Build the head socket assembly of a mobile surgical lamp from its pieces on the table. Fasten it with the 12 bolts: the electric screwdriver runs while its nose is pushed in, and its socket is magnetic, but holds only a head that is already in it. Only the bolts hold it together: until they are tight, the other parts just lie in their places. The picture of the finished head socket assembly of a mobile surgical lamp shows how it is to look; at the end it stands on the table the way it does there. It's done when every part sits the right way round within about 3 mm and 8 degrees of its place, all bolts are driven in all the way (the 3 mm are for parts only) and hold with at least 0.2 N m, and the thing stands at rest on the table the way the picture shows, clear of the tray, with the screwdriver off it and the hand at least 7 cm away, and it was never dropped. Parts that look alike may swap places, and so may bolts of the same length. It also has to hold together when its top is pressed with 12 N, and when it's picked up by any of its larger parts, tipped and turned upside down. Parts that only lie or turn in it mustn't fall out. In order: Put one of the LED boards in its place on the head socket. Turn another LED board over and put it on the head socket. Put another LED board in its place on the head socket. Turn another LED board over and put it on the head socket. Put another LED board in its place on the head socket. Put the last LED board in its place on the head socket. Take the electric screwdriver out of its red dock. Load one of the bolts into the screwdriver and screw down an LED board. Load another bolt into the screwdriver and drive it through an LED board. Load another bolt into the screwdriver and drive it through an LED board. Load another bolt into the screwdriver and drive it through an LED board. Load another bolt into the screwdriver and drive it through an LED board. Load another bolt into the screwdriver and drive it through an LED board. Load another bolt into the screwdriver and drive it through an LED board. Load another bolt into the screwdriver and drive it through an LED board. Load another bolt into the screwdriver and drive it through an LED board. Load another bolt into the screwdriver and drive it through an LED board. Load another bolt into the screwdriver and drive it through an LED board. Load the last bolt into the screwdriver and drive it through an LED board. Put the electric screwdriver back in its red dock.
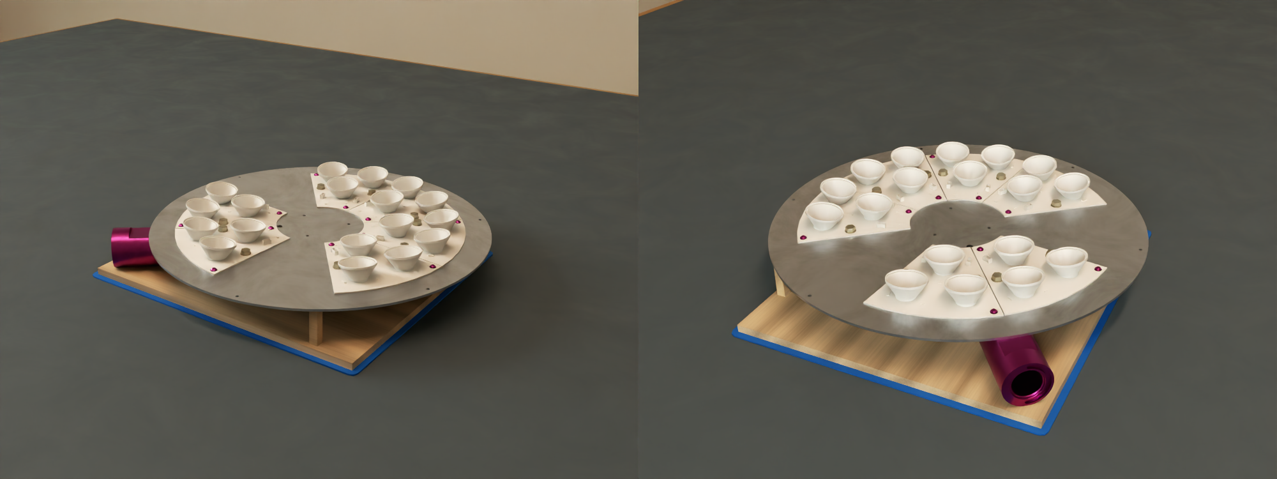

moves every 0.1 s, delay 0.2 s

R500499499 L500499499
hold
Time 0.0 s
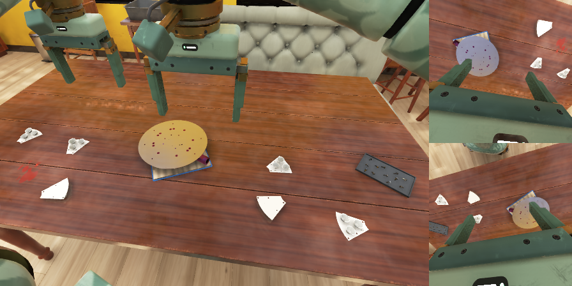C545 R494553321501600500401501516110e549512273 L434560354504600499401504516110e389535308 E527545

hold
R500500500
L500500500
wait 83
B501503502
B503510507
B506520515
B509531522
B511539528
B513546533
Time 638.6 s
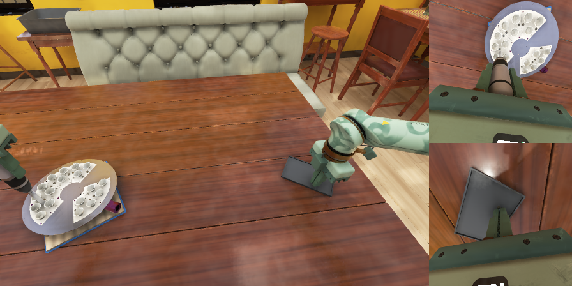C546 R574634338495600500518501402002e620550287 L388597318496600501599503513032e370549247 E492546

R489487498499490504500 L500497499
R479486497499482507500 L501493499500499500500
R466488494499472510500 L504487500500497500500
R456491492499463513500e488498512 L510480500500495500500
R449495491501458517500 L517478500500492500500
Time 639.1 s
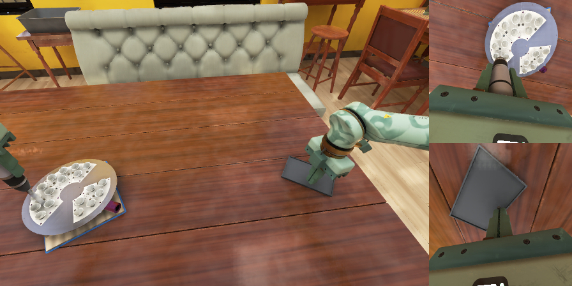C546 R568629337488599497538502408002e620549287 L388595318496600500599504514032e370549247 E492546

R445497491503456519500 L523478500500488500500
R444499490505455521500 L529481500500485500500
R445498491507456522500 L533485500500484500500
R445498490509458524500 L537491500500483500500
R444497490511459525500 L539495500500483499500
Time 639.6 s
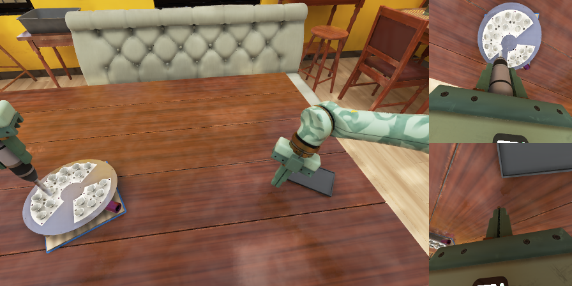C546 R541627331465592481589527464002e611552296 L400586319496600500594504534032e371544251 E492546

R444497491513461527500 L539497501500483499500
R444497491515463528500 L539498501500483500500
R445497491518464529500 L540499500500483500500
R445497491519466530500 L540499500500483499500
R445498491520469532500 L539498501500483499500
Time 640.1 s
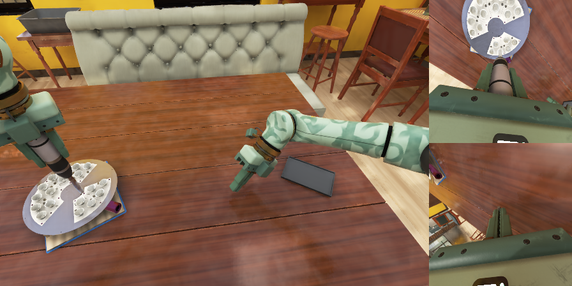C546 R512626327443575465564566539002e596562302 L420584320496600499578504563032e376540261 E492546

R446498490522471533500 L539498500500483500500
R448497491523474533500 L540498500500483500500
R449496492524476532500 L540498500500483500500
R450498492524479532500 L538499500500483500500
R454500492523482531500 L536499501500484499500
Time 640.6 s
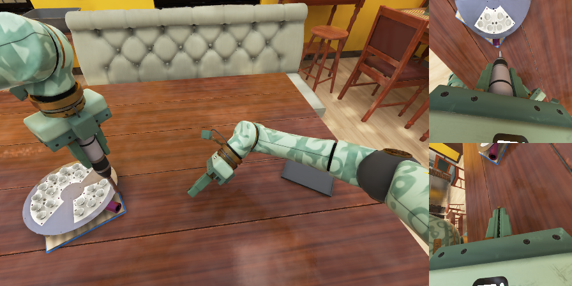C546 R480626323427549453481552583002e572577304 L444584320497600497551504586032e388534275 E492546

R462502494520486527500 L530502500500487499500
R471503495516489522500 L523504500500490500500
R481504497511493515500 L514506500501494500500
R490504498507497508500 L507507499
R496502499503499503500 L502506498
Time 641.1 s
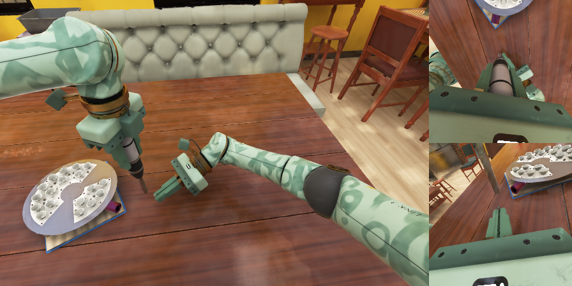C546 R461626320422531446446509584002e554582301 L457586321498600496531504595032e396532282 E492546

L500503499500500500500
L500500500
R501500499
hold
hold
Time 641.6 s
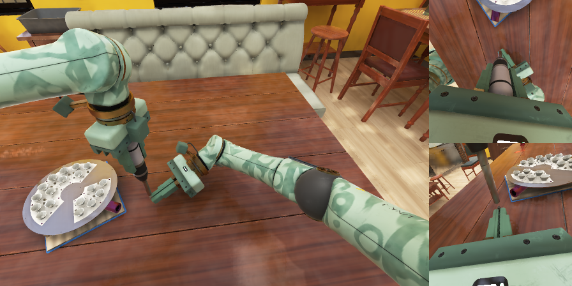C546 R459627320421530446444503583002e549583300 L458589321498600497530504595032e397533283 E492546

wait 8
L500500499
L500503499
L500506499
L501505499
L501503499
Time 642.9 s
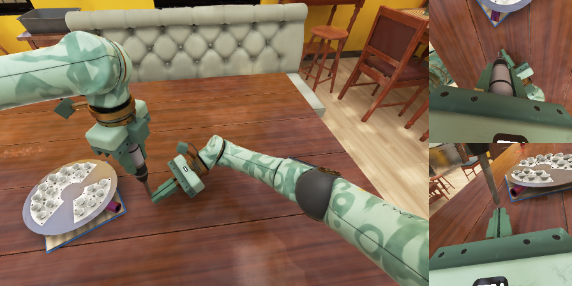C546 R459627320421530446445503583002e549583300 L458590321498600497531504595032e397534283 E492546

L501502499
L500501499500502500500
L500500500500513500500
L500500500500525500500
L500500500500529500500
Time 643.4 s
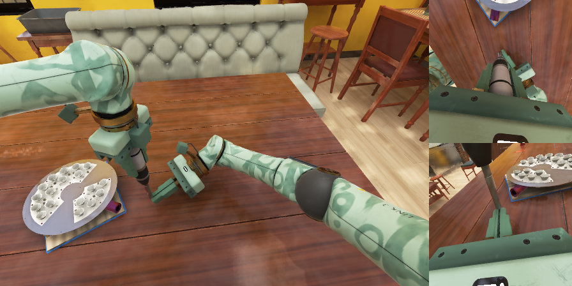C546 R459627320421530446445503583002e549583300 L459592321498600497534504594032e397536283 E492546

L500499499500530500500
L500499499500530500500
L500499500500530500500
L501499500500529500500
L501499500501529500500
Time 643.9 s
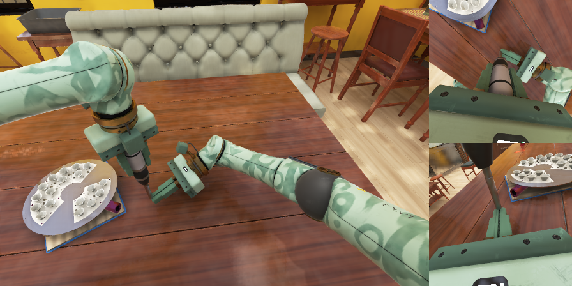C546 R459627320421530446445503583001e549583300 L459592321497600498578504562032e397541283 E492546

L501499499501530500500
L500499499500530500500
L500499499500530500500e502514500
L501499500500530500500
L501500500501530500500
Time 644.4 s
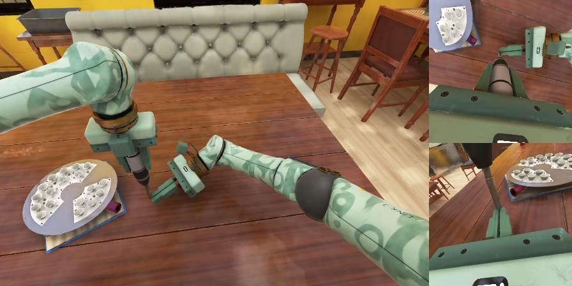C546 R459627320421530446445503583001e550583300 L460592321496600500600504505032e398547283 E492546

L500499499501529499500
R500498499 L500499499500529499500
L501499499500530500500
L501500500501530500500
L501499499500530500500
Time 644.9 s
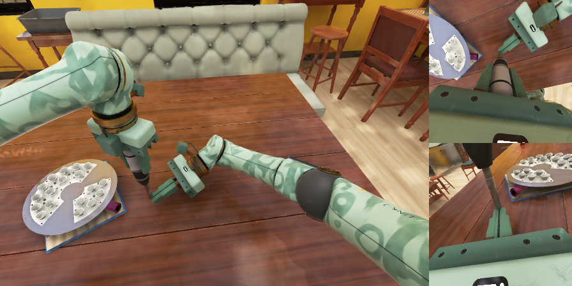C546 R459627320421530446445503583001e550583300 L460592320497600502589503455032e399552283 E492546

L500499499500529500500
L501500499501527500500
L501500499500516499500
hold
hold
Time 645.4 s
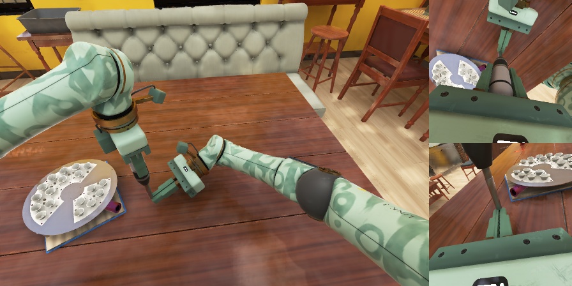C546 R459627320421530446445503583002e550583300 L461592320498600504555504416032e401556283 E492546

hold
R500498499500500501500
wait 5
R499499499500500500518
hold
hold
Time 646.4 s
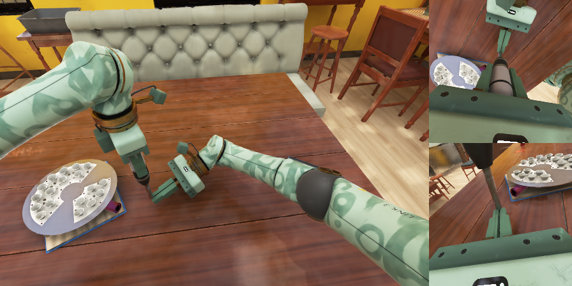C546 R459627320421530446444503583003e550583300 L460592320499600503554503416032e401556283 E492546

L500498500
R501500500
hold
hold
hold
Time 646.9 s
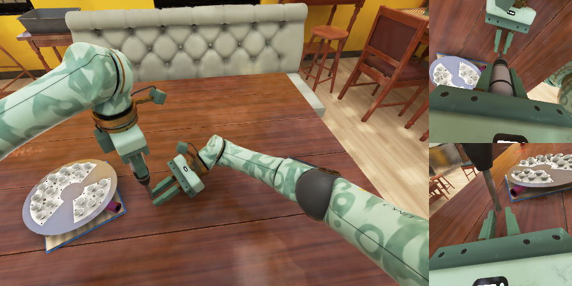C546 R459627320421530446444503583020e550583300 L461593320499600503554503416032e401557282 E492546

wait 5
L500498499
R503498501 L499496499
R506497503501500500500 L496494499500499500500
R514492505504499498500 L489492498500494500500
R522488506507498496500 L480491496500489500500
R530482507510497494500 L468493495500484501500
R537479506514496492500 L459495494500480501500e472495478
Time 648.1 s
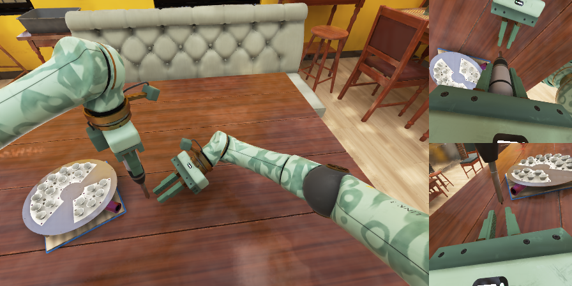C546 R464625322422534447444501583020e553582301 L457590319499600503559503419032e399555281 E492546

R543481506517495490500 L454497493500477500500
R548486505517494489500 L453499492500476500500
R552492506517492488500 L452499492500475500500
R556496507518491487500 L451498493500475501500
R558499507518491487500 L451499493500476501500
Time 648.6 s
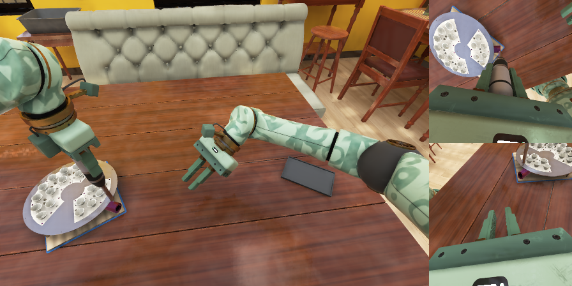C546 R486616327434560455436488576020e576571306 L434590317498600503586503449032e384552269 E492546

R558500507517491487500 L452499494500476500500
R558500508516491486500 L453500494500476500500
R558499509516490486500 L455500494500477500500
R559499508515489485500 L462501494500481501500
R559498508514489484500 L471502495500485501500
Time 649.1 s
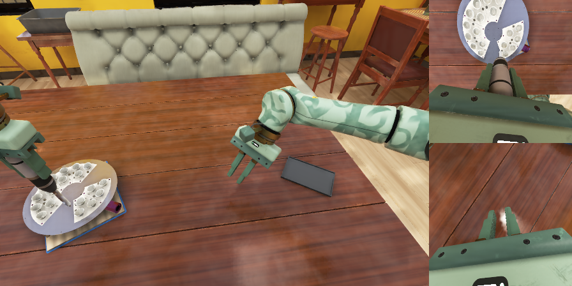C546 R517615332458586470422482560020e596557304 L407590313497600501600503493032e372549252 E492546

R559498508514489484500 L483503497500491501500
R558499508513489484500 L492503498500496500500
R554498508512490485500
R547497507510491487500 L499499499
R534498505507493490500
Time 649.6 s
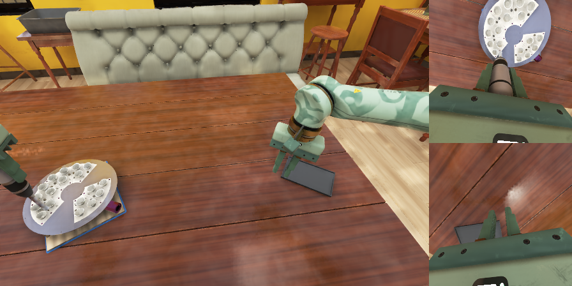C546 R548614337488599490408493539020e610545297 L396592312497600501599503513032e369548245 E492546

R521499504505496493500
R510499502
R504500500
hold
hold
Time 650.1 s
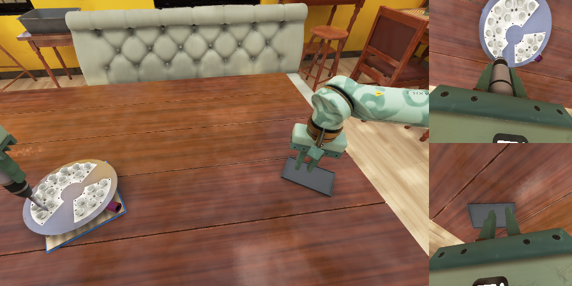C546 R560613339501600500405501531020e615541293 L396592312497600501599503513032e369548244 E492546

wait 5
L501501500
L501504500
L500505500
L500504500
L500504500
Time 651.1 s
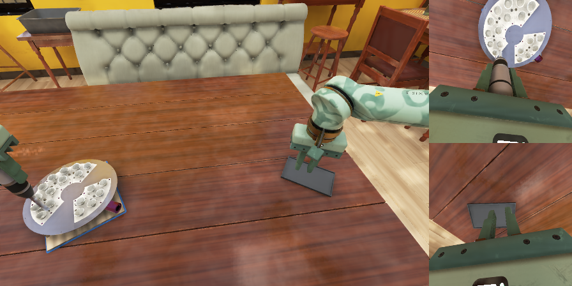C546 R561613339501600499405501531020e615541293 L396593312497600501599503512032e369549244 E492546

L500502499
L500501499
hold
L500499500
L499498500
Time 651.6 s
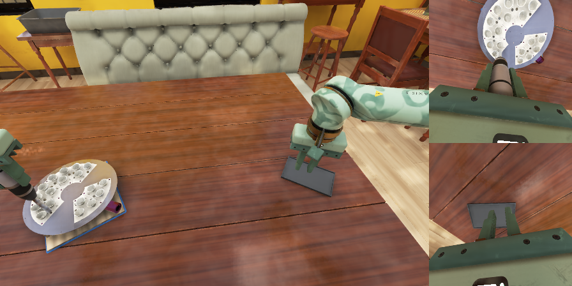C546 R561613339501600499405501531020e615541293 L396596312497600501599503512032e369550244 E492546

hold
L499498498
L501498498
L502499499
L502499500
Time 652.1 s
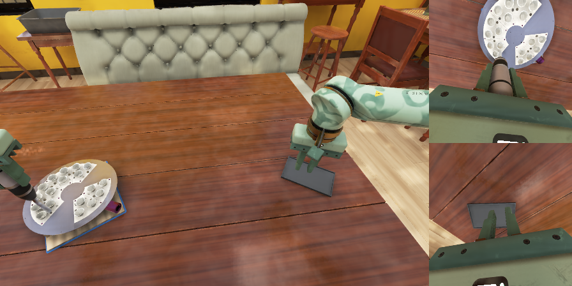C546 R561613339501600499405501531020e615541293 L395596312497600501599503512032e369550244 E492546

L500499501
hold
L500499499
hold
hold
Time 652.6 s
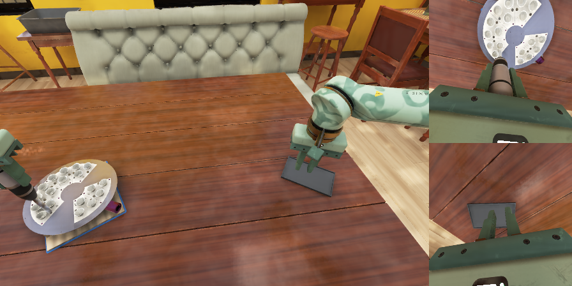C546 R561613339501600499405501531020e615541293 L396596312497600501599503512032e369550244 E492546

hold
L500499499
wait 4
L500500499
L500501499
L500502500
L500502500
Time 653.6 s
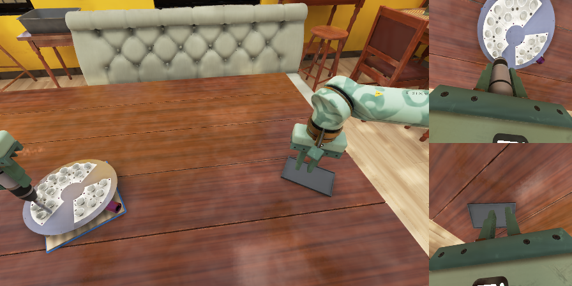C546 R561613339501600499405501531020e615541293 L396597312497600501599503513032e369550244 E492546

L500504499
L499504499
L500503499
R500499500 L500503499
L501504500
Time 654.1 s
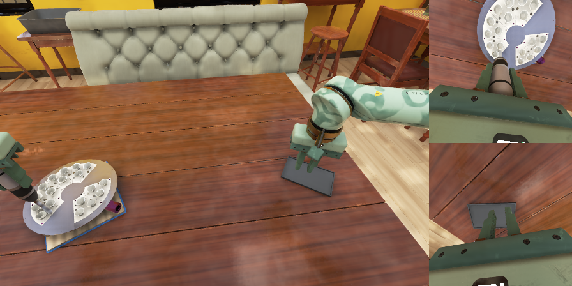C546 R561614339501600500405501531020e615541293 L395597312497600501599503512032e369551244 E492546

hold
L500503500
L499503500
hold
L500503499
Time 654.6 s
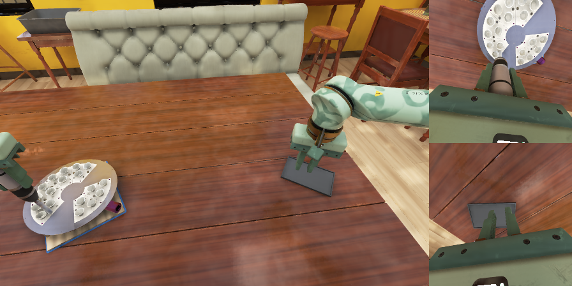C546 R561613339501600499405501531020e615541293 L396597312496600501599503512032e369551244 E492546

hold
hold
hold
L500503500
hold
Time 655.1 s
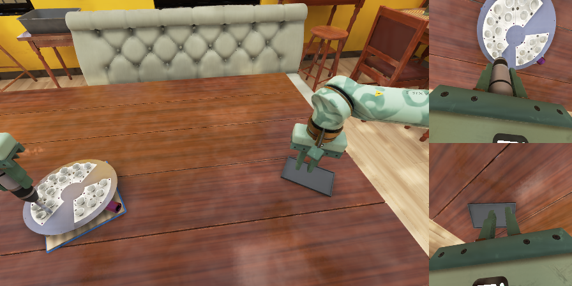C546 R561613339501600500405501531020e615541293 L396598312497600501599503513032e369551244 E492546

hold
L500503499
hold
hold
L500503500
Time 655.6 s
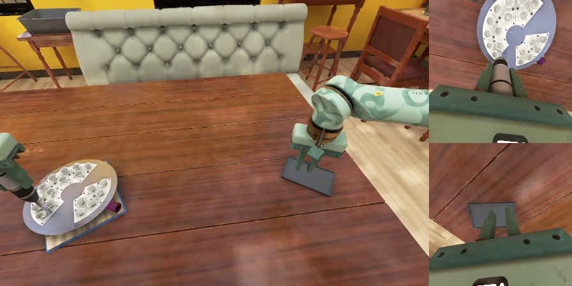C546 R561613339501600500405501531020e615541293 L396598312496600501599503513032e369551244 E492546

hold
hold
hold
L500503499
hold
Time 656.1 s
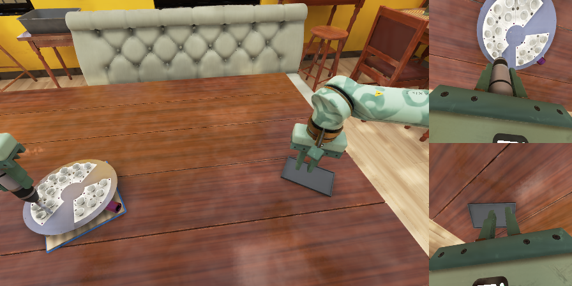C546 R561613339501600500405501531020e615541293 L396598312496600501599503513032e369551244 E492546

L500503500
hold
hold
L500503499500500500500
hold
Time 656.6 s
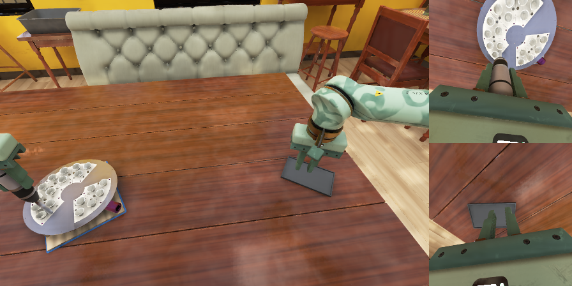C546 R561613339501600500405501531020e615541293 L396598312496600501599503513032e369551244 E492546

hold
hold
hold
hold
hold
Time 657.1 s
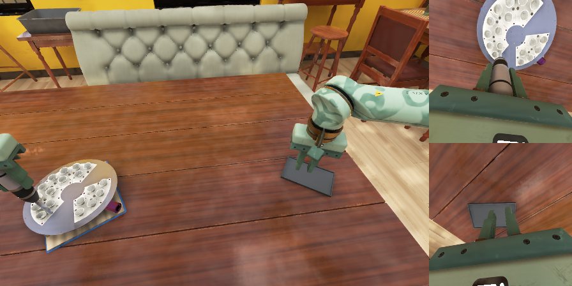C546 R561613339501600500405501531020e615541293 L396598312496600501599503513032e369551244 E492546

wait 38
R500500500500500500540 L500502500
R500500500500500500540 L500501500
R500500499500500500540 L500498500
R500499499500500500520 L500493499
L499485499
L500473499
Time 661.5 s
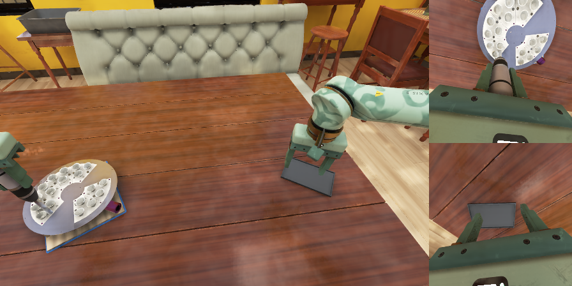C546 R561613339501600499405501531080e615541293 L396597312496600500599503513032e369551244 E492546

L501468500
R500500500 L500466500
L500471500
L500479500
L500487500
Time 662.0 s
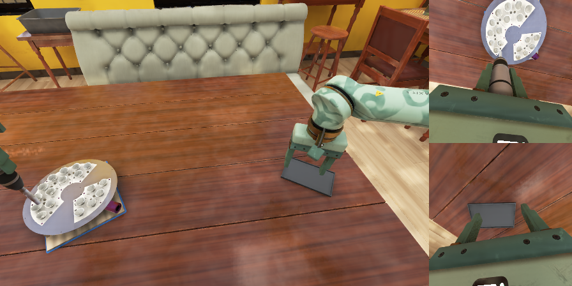C546 R561613339501600499405501531080e615541293 L396582312497600501599503513032e369544246 E492546

hold
hold
hold
hold
hold
hold
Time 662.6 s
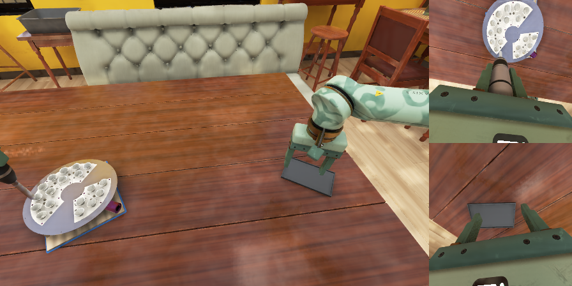C546 R561613339501600499405501531080e615541293 L396579312496600501599503513032e369543246 E492546

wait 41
B500502500
B500509500
B500517500
B500526500
B500534501
B501541500
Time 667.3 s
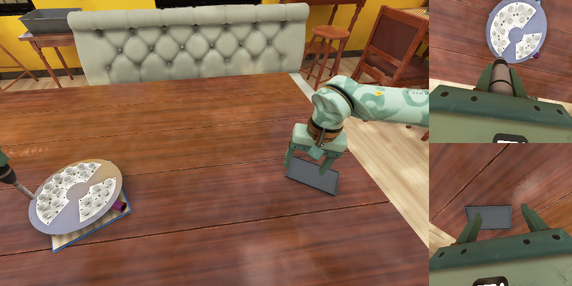C546 R561613339501600499405501531080e616541293 L395579312496600501599504513032e370543247 E492546

B501547500
B500552500
B500556501
B501559501
B501561500
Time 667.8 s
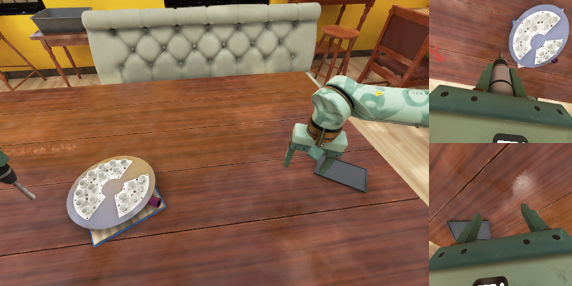C546 R561613339501600499405501531080e618541293 L395579312496600500599504513032e372543247 E492546

B500561500
B500559501
B501556501
B501552500
B500547500
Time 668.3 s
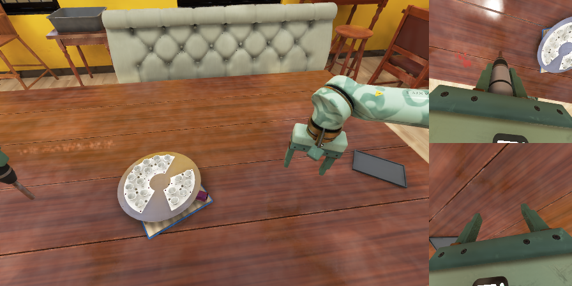C546 R561613339501600499405501531080e619541293 L396579312496600501599503513032e372543247 E492546

B500541501
B500534501
B500526500
B500517500
B500509500
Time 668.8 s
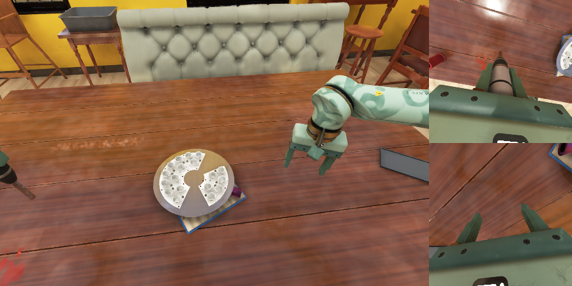C546 R561613339501600499405501531080e616541293 L396579312497600501599503513032e369543247 E492546

hold
hold
hold
hold
hold
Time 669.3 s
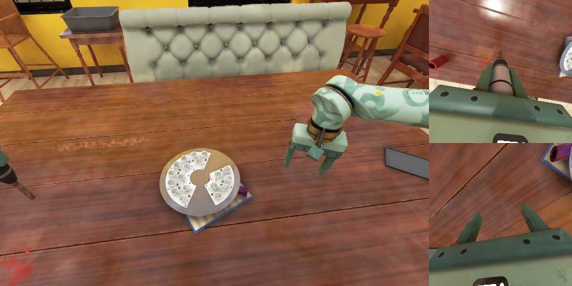C546 R561613339501600499405501531080e615541293 L395579312496600501599503513032e369543246 E492546

hold
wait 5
L498498497
L494497494
L485496489
L475496482
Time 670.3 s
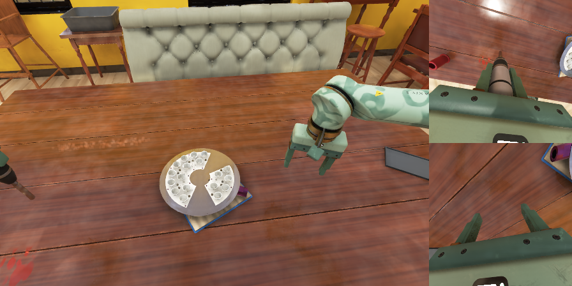C546 R561613339501600499405501531080e615541293 L395579312496600501599503513032e368542245 E492546

L466497476
L460497472
L457498469
L455498468
L454499468
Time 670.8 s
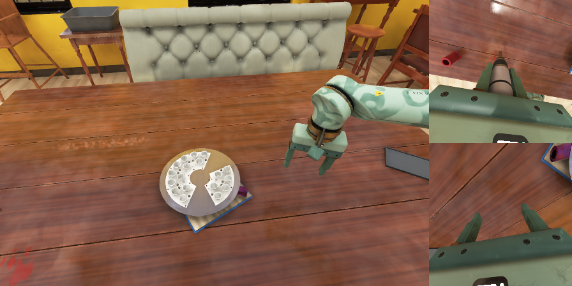C546 R561613339501600499405501531080e615541293 L378578300497600501599503513032e364541228 E492546

L455499468
L455498468
L455498468
L459498470
L464498473
